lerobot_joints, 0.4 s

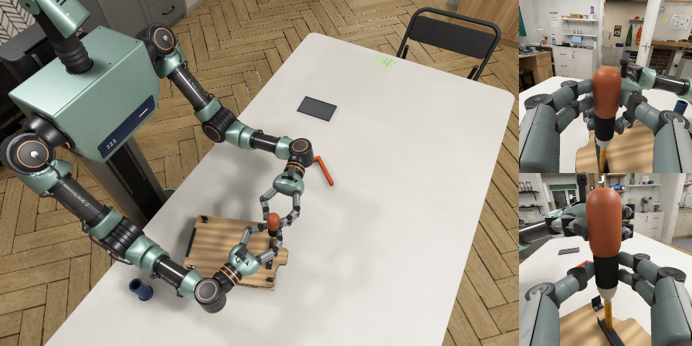R joints 30 3 67 90 -80 8, 620 -29 203, 19 98 -2, 98 -19 -1, 22, tips 0 -19 144, 12 21 146, -12 20 146. L joints 33 -2 70 87 -80 14, 623 -11 251, 15 -99 1, -99 -15 2, 26, tips 0 23 145, 12 -20 146, -12 -20 146. Torso joints 671. Base. Camera 833 -365 1088, -32 46 -83, 86 51 -5
{"right_j1.pos": 30.1, "right_j2.pos": 2.6, "right_j3.pos": 67.3, "right_j4.pos": 89.9, "right_j5.pos": -80.0, "right_j6.pos": 8.4, "right_grip.pos": 18, "right_thumb_x.pos": 0.0, "right_thumb_y.pos": -19.0, "right_thumb_z.pos": 144.4, "right_index_x.pos": 11.5, "right_index_y.pos": 20.7, "right_index_z.pos": 146.3, "right_middle_x.pos": -11.5, "right_middle_y.pos": 20.5, "right_middle_z.pos": 146.2, "left_j1.pos": 33.2, "left_j2.pos": -2.1, "left_j3.pos": 69.8, "left_j4.pos": 86.6, "left_j5.pos": -80.5, "left_j6.pos": 14.2, "left_grip.pos": 21, "left_thumb_x.pos": 0.0, "left_thumb_y.pos": 23.1, "left_thumb_z.pos": 144.7, "left_index_x.pos": 11.5, "left_index_y.pos": -20.4, "left_index_z.pos": 145.9, "left_middle_x.pos": -11.5, "left_middle_y.pos": -20.2, "left_middle_z.pos": 145.8, "t1.pos": 671.1, "forward.pos": 0.0, "left.pos": 0.0, "turn_left.pos": 0.0}

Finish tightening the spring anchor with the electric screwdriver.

{"right_j1.pos": 29.8, "right_j2.pos": 2.6, "right_j3.pos": 68.1, "right_j4.pos": 89.7, "right_j5.pos": -79.9, "right_j6.pos": 9.0, "right_grip.pos": 6, "right_thumb_x.pos": 0.0, "right_thumb_y.pos": 10.9, "right_thumb_z.pos": 128.5, "right_index_x.pos": 11.5, "right_index_y.pos": -6.5, "right_index_z.pos": 134.3, "right_middle_x.pos": -11.5, "right_middle_y.pos": -6.6, "right_middle_z.pos": 134.1, "left_j1.pos": 33.2, "left_j2.pos": -2.2, "left_j3.pos": 70.3, "left_j4.pos": 86.4, "left_j5.pos": -80.6, "left_j6.pos": 14.8, "left_grip.pos": 9, "left_thumb_x.pos": 0.0, "left_thumb_y.pos": -8.6, "left_thumb_z.pos": 129.3, "left_index_x.pos": 11.5, "left_index_y.pos": 4.4, "left_index_z.pos": 135.6, "left_middle_x.pos": -11.5, "left_middle_y.pos": 4.3, "left_middle_z.pos": 135.8, "t1.pos": 671.0, "forward.pos": 0.0, "left.pos": 0.0, "turn_left.pos": 0.0}
